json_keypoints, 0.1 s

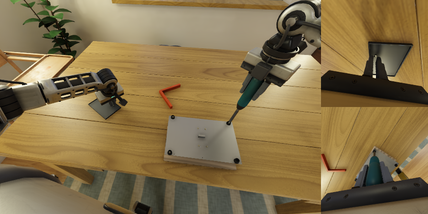R 501 -149 237, 0 0 -100, -56 -83 0, 31. L 482 399 21, 19 29 -94, -83 55 0, 9. Base. Head 18 50. Camera 113 23 543, 61 20 -77, 31 -95 0
{"right": {"points": [501.3, -149.0, 357.4, 515.4, -127.9, 237.4, 486.7, -170.0, 237.4]}, "left": {"points": [459.0, 364.9, 133.3, 469.8, 407.1, 20.6, 493.7, 391.4, 20.6]}, "base": [0.0, 0.0, 0.000], "head": [0.312, 0.873]}

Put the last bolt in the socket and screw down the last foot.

{"right": {"points": [501.9, -148.3, 358.5, 513.1, -131.5, 238.5, 490.1, -165.3, 238.5]}, "left": {"points": [458.9, 364.9, 130.4, 468.5, 407.9, 17.7, 494.9, 390.5, 17.7]}, "base": [0.2, 0.1, 0.000], "head": [0.311, 0.872]}
